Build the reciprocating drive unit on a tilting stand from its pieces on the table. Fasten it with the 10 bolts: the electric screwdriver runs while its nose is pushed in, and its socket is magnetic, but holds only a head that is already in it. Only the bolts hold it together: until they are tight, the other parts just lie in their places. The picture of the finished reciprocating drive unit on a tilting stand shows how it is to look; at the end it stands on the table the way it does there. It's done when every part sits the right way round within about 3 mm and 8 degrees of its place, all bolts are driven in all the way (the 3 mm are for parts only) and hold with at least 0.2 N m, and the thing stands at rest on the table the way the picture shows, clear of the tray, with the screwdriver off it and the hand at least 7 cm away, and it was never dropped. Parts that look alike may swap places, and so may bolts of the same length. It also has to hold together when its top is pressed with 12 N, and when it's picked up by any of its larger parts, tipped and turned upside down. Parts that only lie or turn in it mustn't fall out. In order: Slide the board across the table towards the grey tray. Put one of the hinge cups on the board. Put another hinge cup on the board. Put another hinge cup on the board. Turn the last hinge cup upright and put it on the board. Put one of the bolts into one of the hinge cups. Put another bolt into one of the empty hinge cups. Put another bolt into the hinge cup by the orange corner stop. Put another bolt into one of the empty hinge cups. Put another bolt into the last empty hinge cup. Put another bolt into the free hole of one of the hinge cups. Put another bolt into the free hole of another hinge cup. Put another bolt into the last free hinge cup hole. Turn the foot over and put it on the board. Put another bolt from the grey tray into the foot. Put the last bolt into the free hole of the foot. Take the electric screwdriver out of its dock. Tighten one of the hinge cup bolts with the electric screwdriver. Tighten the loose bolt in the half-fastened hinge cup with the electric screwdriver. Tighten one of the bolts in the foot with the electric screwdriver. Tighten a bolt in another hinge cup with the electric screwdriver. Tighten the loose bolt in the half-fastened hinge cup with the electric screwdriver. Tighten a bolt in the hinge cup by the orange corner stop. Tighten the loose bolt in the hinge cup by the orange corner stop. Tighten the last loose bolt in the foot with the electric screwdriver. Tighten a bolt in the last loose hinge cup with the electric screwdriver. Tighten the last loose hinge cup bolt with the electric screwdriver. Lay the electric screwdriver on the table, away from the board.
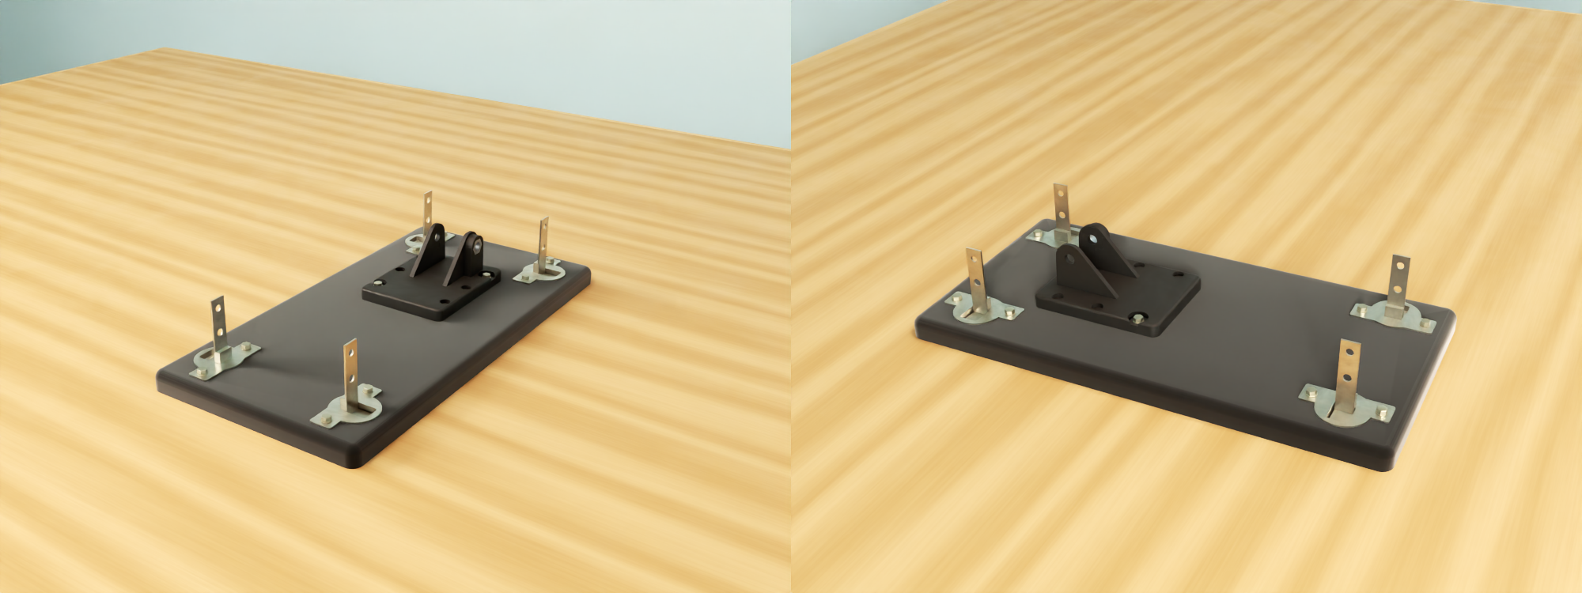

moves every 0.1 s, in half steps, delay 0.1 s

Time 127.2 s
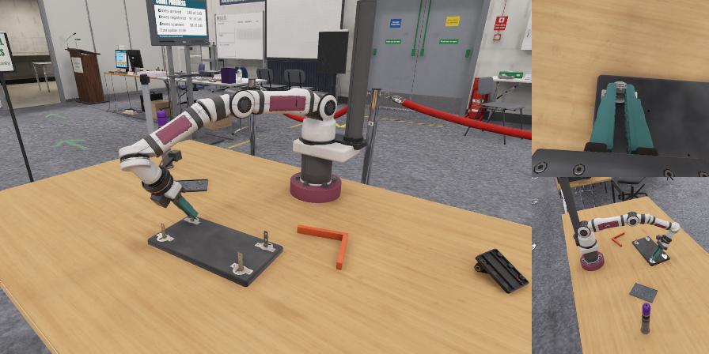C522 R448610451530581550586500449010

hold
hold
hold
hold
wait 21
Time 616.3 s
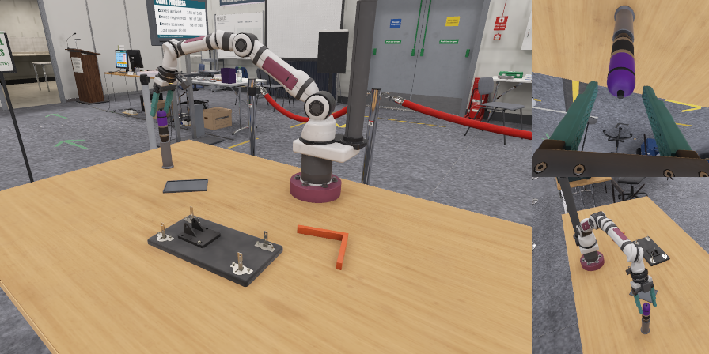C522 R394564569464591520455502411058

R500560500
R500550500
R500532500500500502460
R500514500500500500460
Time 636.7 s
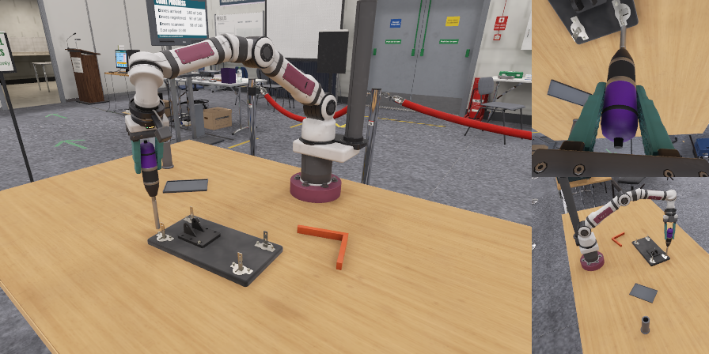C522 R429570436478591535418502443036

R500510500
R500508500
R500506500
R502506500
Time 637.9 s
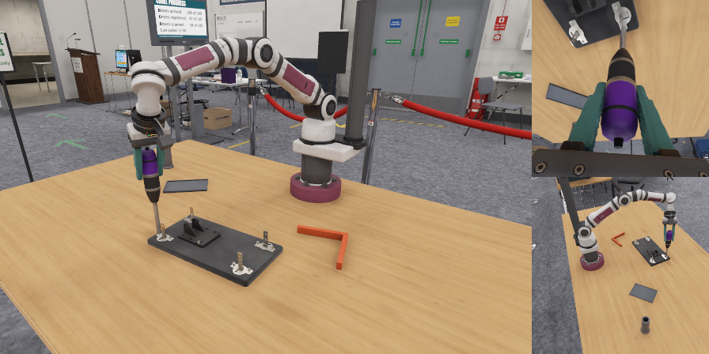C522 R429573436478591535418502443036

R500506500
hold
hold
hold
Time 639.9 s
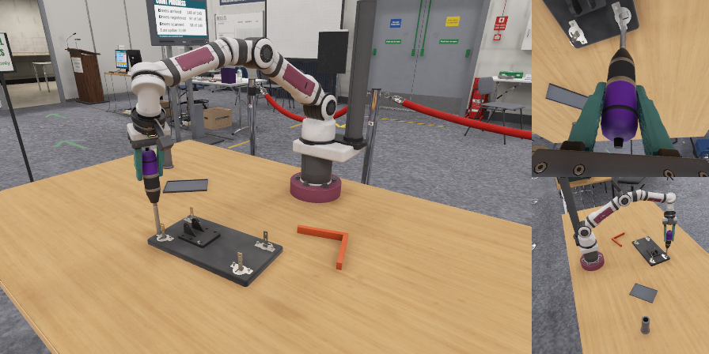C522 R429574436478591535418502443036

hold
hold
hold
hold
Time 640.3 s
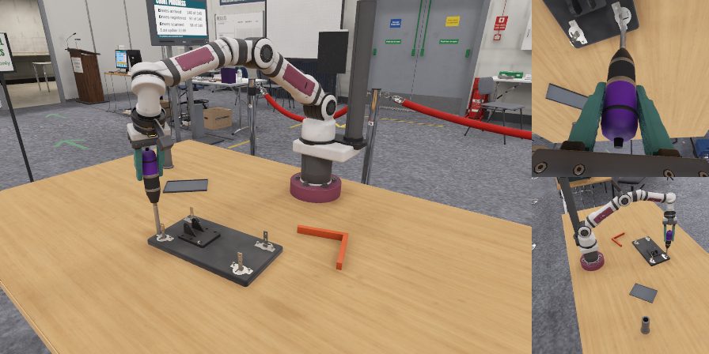C522 R429574436478591535418502443036

hold
hold
R500506500
hold
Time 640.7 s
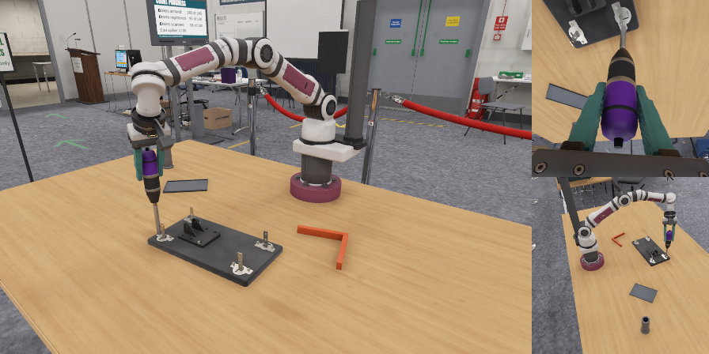C522 R429574436478591535418502443036

hold
hold
hold
hold
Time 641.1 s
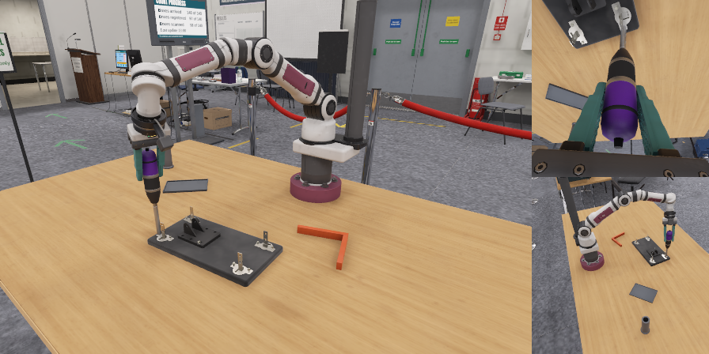C522 R429574436478591535418502443036

hold
R500506500
hold
hold
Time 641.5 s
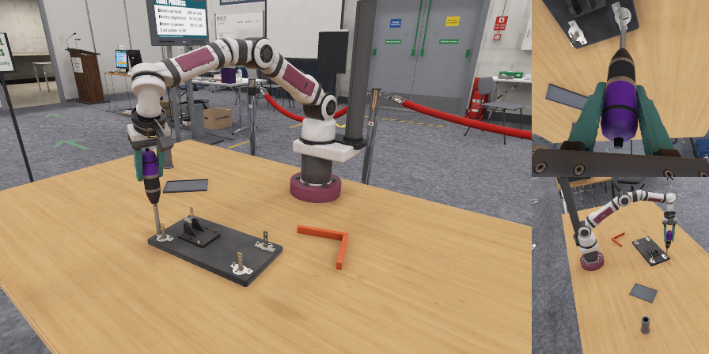C522 R429574436478591535418502443036

hold
hold
R500506502
hold
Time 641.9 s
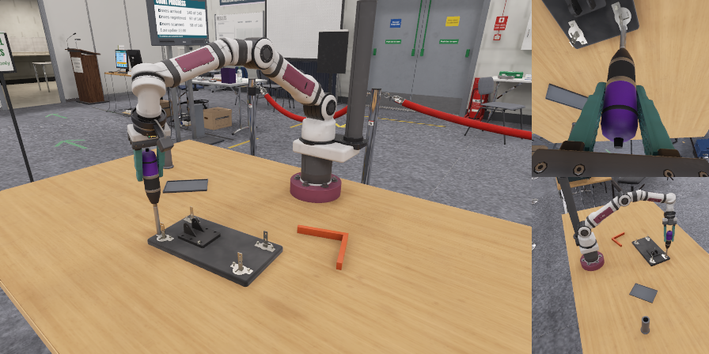C522 R429574436478591535418502443036

hold
hold
hold
R500506500
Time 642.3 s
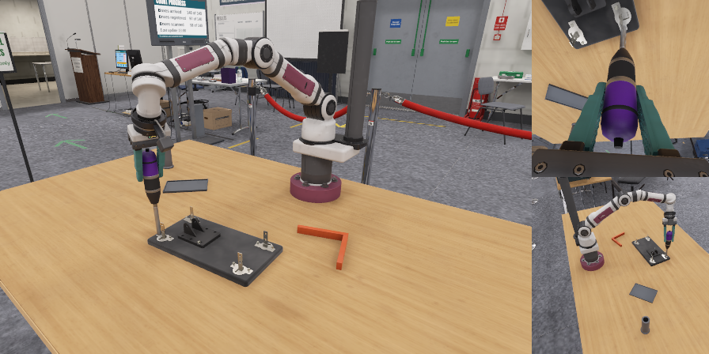C522 R429574436478591535418502443036

hold
hold
hold
hold
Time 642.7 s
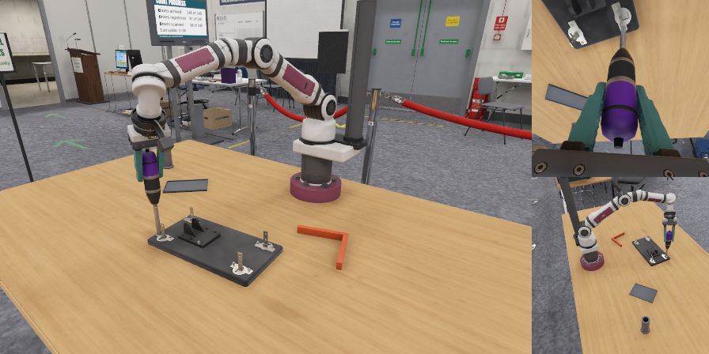C522 R429575436478591535418502443036

hold
hold
R500506500
hold
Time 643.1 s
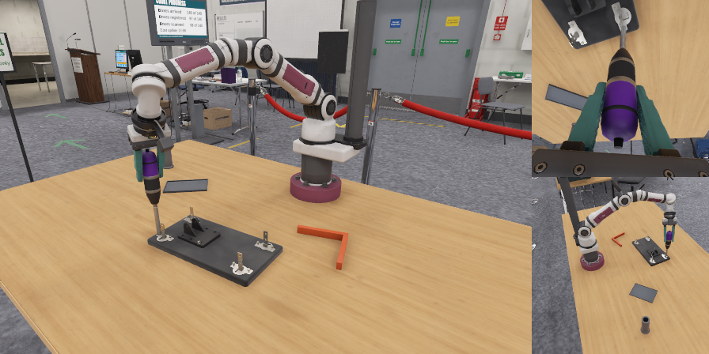C522 R429575436478591535418502443036

hold
hold
hold
hold
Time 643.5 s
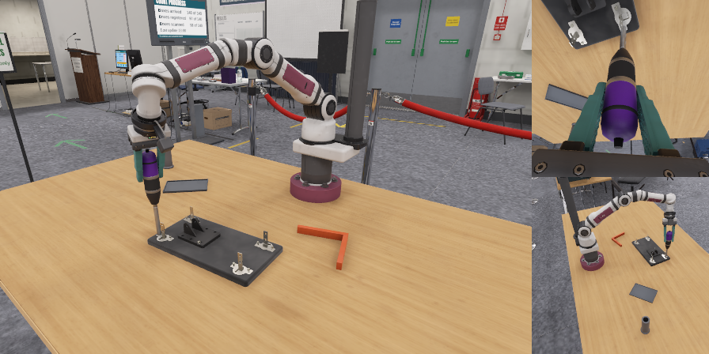C522 R429575436478591535418502443036

hold
hold
hold
hold
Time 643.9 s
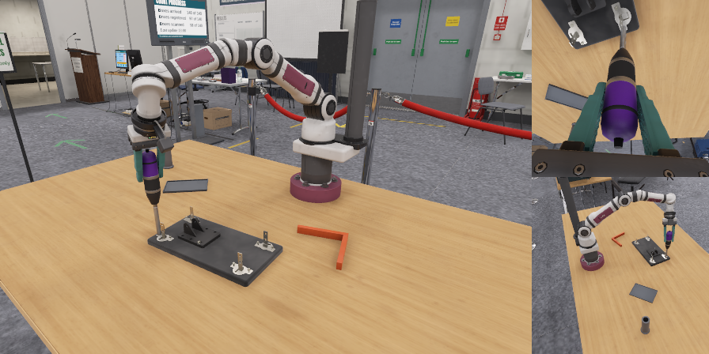C522 R429575436478591535418502443036

hold
hold
hold
hold
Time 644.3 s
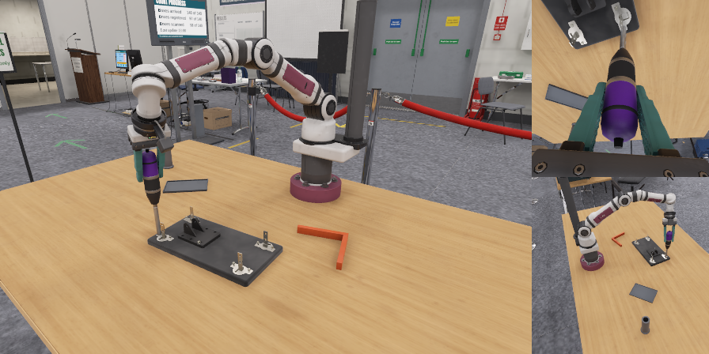C522 R429575436478591535418502443036

hold
hold
hold
hold
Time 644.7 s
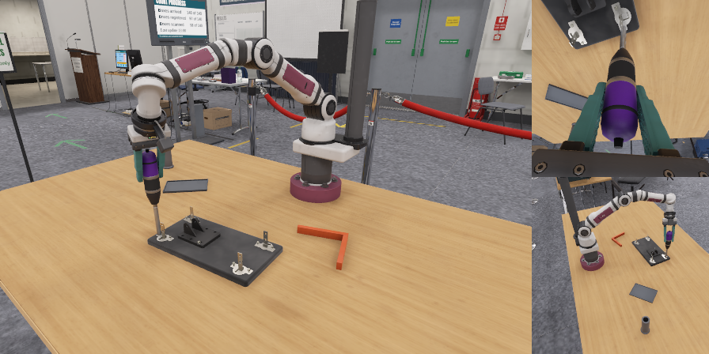C522 R429575436478591535418502443036

hold
hold
hold
hold
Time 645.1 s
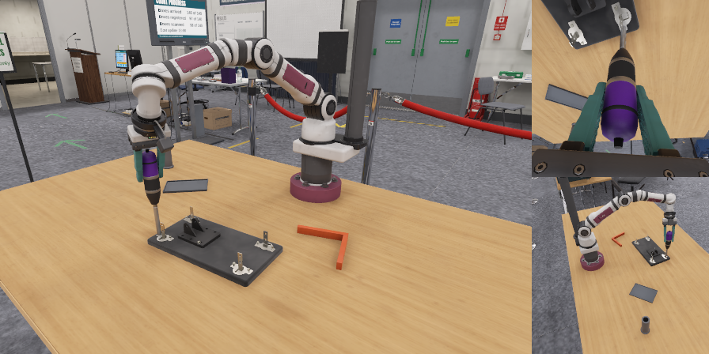C522 R429575436478591535418502443036

hold
hold
hold
hold
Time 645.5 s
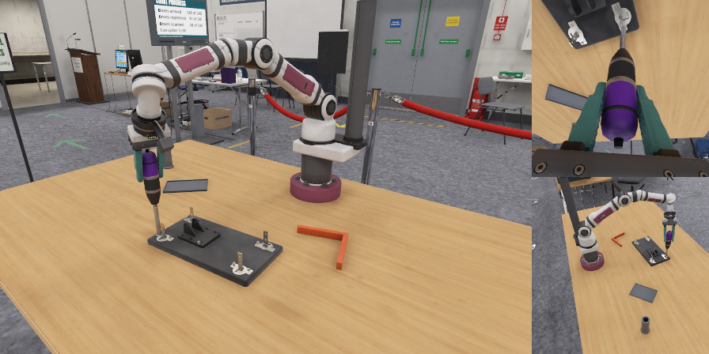C522 R429575436478591535418502443036

hold
hold
hold
hold
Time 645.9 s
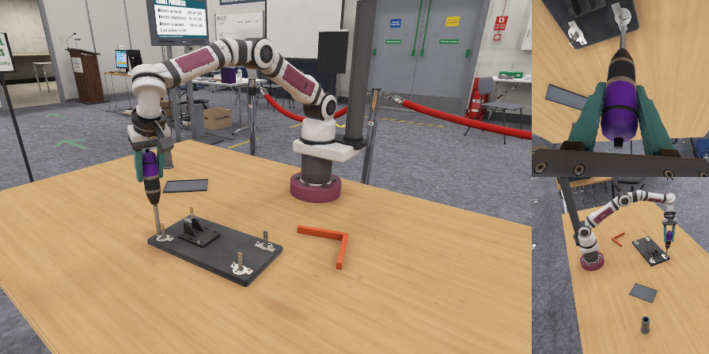C522 R429575436478591535418502443036

hold
hold
R500504502
R500498502
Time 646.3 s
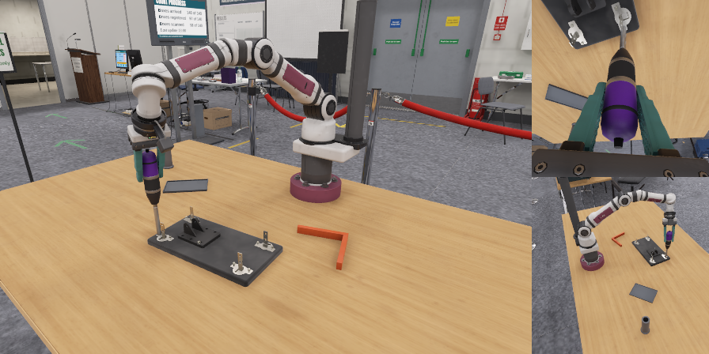C522 R429575436478591535418502443036

R502496502500500502500
R508498503499500504500
R511500506497500506500
R515502510497500508500
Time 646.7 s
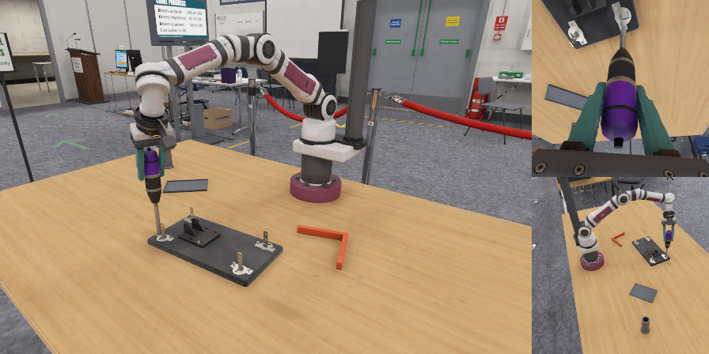C522 R430574437476591534418499443036

R521502511497500510500
R524502514494500511500
R526504516494502511500
R528506516492502511500
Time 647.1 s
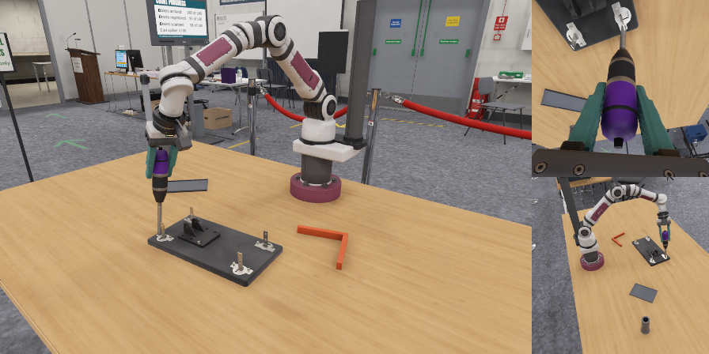C522 R434574439466589528419487443036

R528506516492502511500
R526508516494502511500
R524510516494502511500
R522510513495502509500
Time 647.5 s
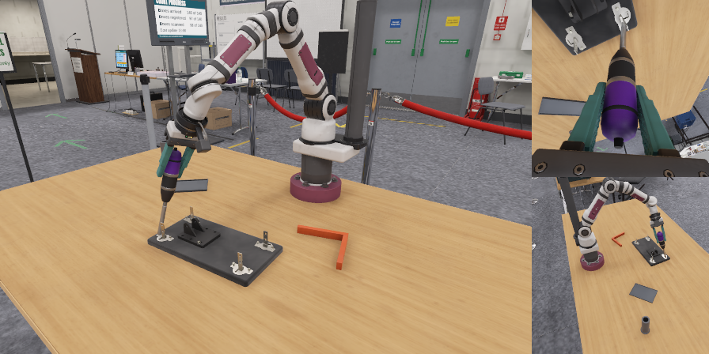C522 R440576442454586522422472444036

R519510511497502508500
R515510510497500506500
R511506508497500504500
R506496503498502502500
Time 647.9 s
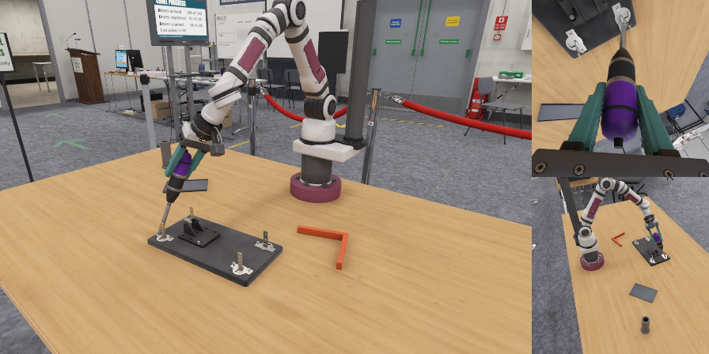C522 R443577444446582517425462446036

R502488500
R500478498500500500500
R497472493504498501500
R496470485515496496500
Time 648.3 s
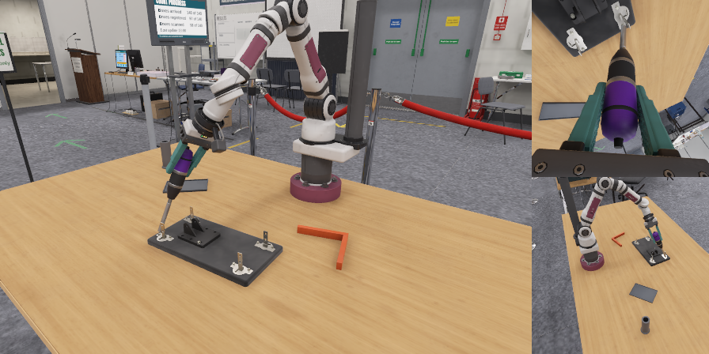C522 R444574444446582517425462446036

R495472479524496491500
R493476477526498486500
R491480476521498479500
R494480473516498474500
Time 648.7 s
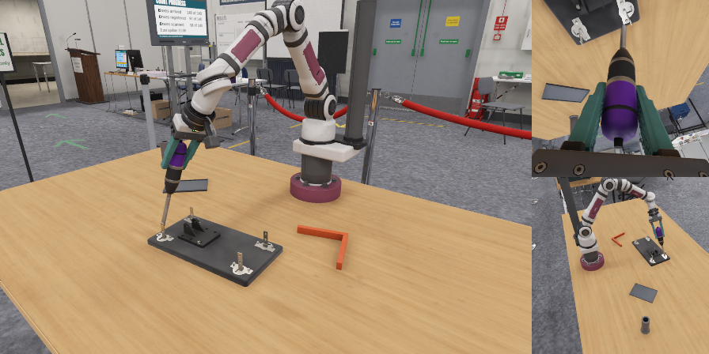C522 R442569440453583531423479440035

R496480473510498473500
R494482471504498472500
R493480467500498476500
R490474458496498485500
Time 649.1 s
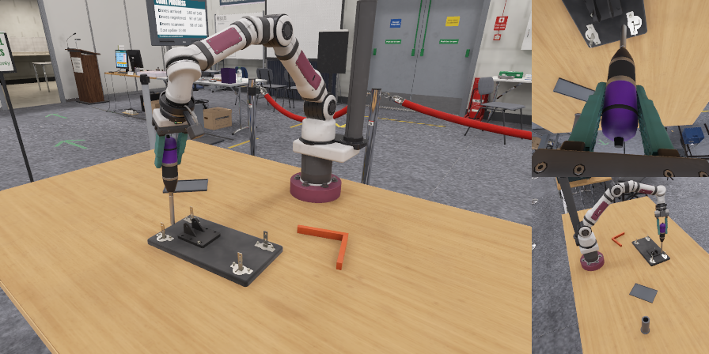C522 R441565433472589536421500438036

R486474456497498495500
R487482462498498500500
R490492472
R494502487
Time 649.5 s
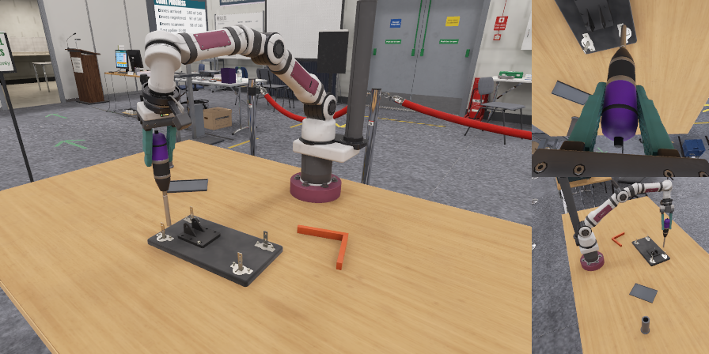C522 R439561425476591534422502437036

R499508496
hold
R500500500
hold
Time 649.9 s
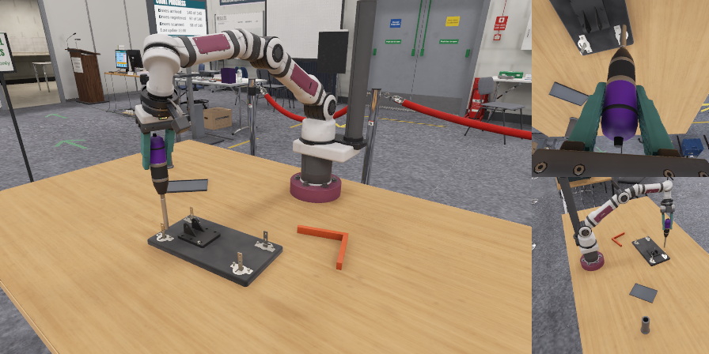C522 R438562424475591533422502437036

R500498500
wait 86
R498498512
R494498538
R493500546
R498508526
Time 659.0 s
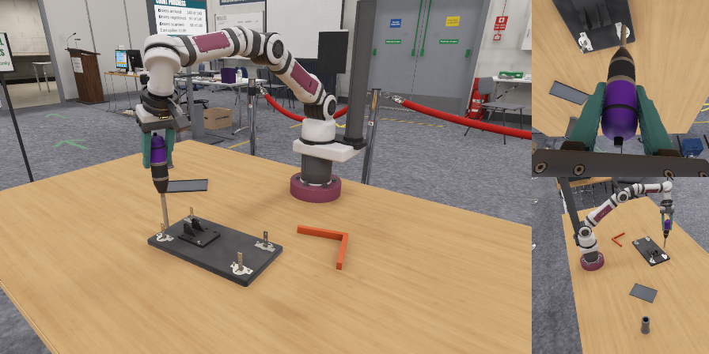C522 R438562428475591533422502437035

R501516506
R500522500
R500524500
R502524500
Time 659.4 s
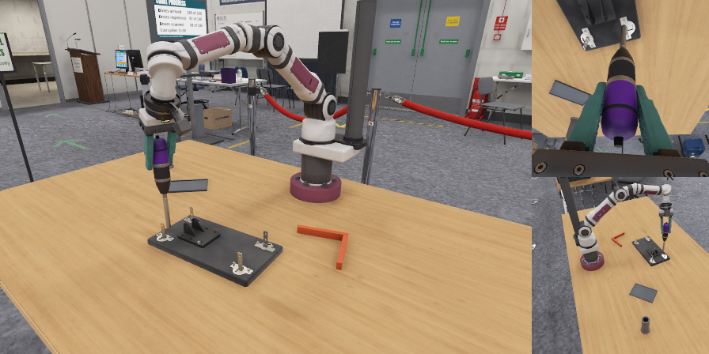C522 R437566431475591534422502437036

R500522498
R500516498
R500512500
R500508500
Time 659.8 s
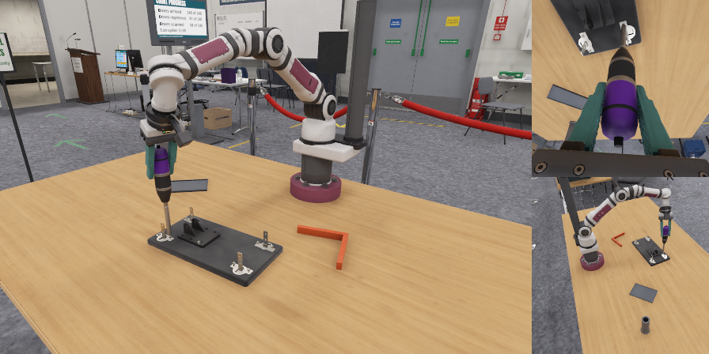C522 R437571431475591534422502437036

R500506500
R502506500
R500508500
R500510500
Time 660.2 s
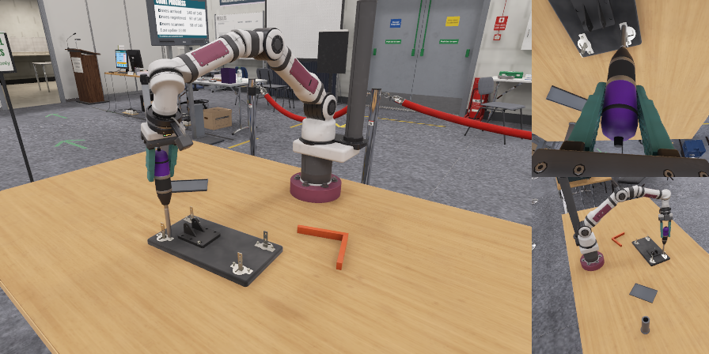C522 R437572431475591534422502437036

R500512500
hold
hold
hold
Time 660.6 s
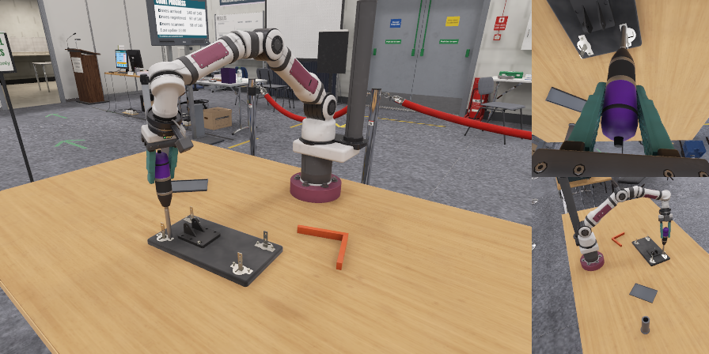C522 R437573431475591533422502437036

hold
hold
hold
hold
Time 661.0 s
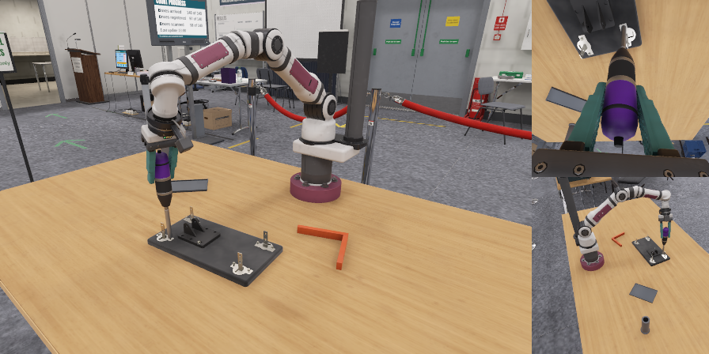C522 R437573431475591533422502437036

hold
hold
hold
hold
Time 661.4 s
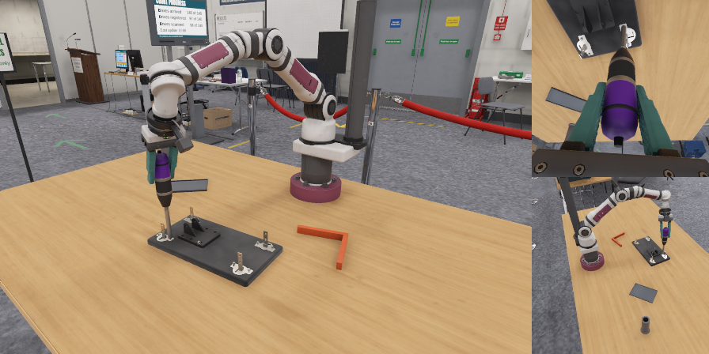C522 R437573431475591533422502437036

hold
hold
hold
hold
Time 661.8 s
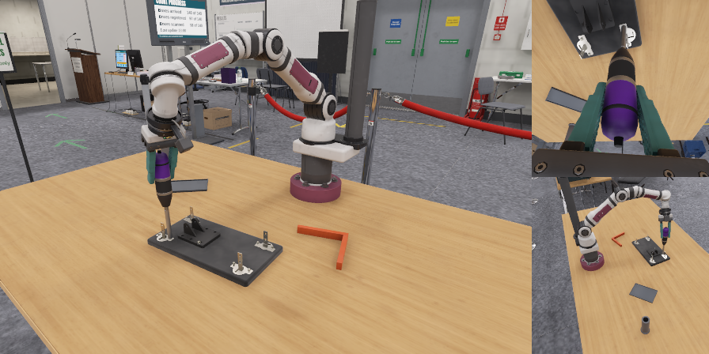C522 R437573431475591533422502437036

hold
R500504500
hold
hold
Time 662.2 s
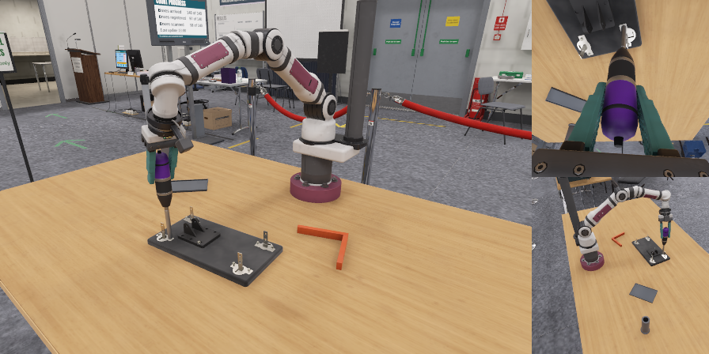C522 R437573431475591533422502437036

hold
hold
hold
hold
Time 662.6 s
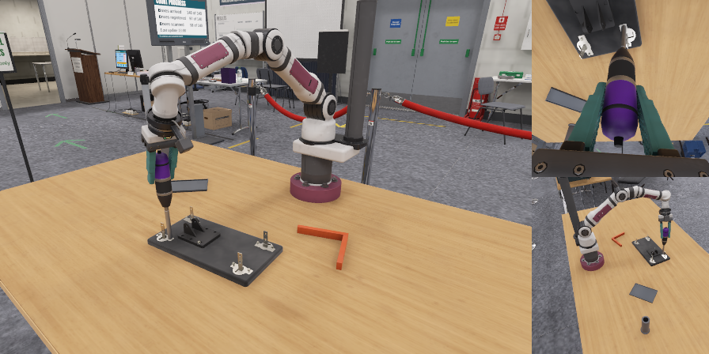C522 R437574431475591533422502437036

hold
hold
hold
hold
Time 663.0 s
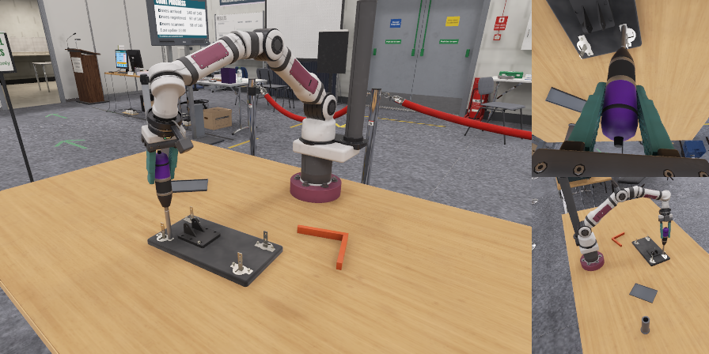C522 R437574431475591533422502437036

hold
hold
hold
hold
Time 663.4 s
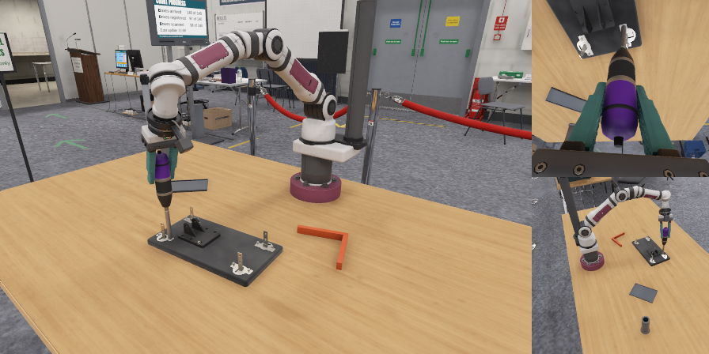C522 R437574431475591533422502437036

hold
hold
hold
hold
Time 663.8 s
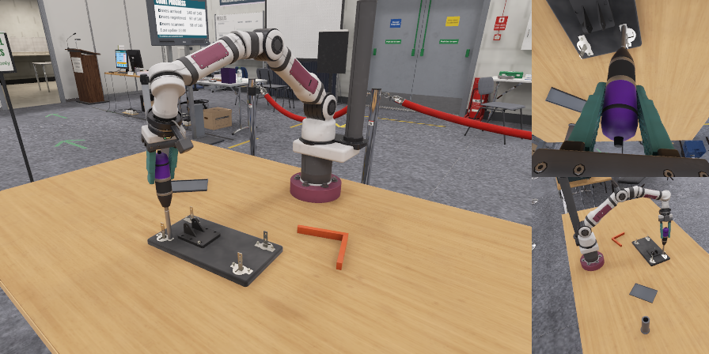C522 R437574431475591533422502437036

hold
hold
R500504500
hold
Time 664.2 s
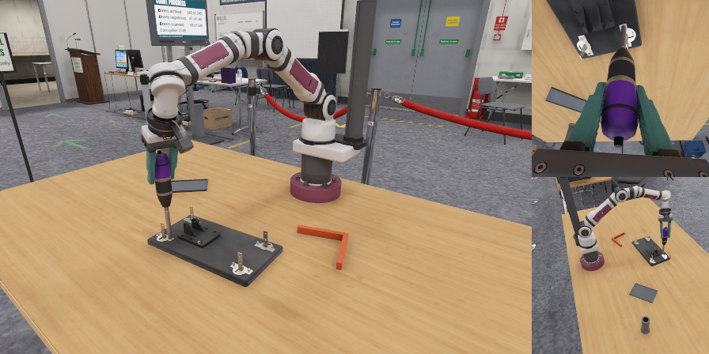C522 R437574431475591533422502437036

hold
hold
hold
hold
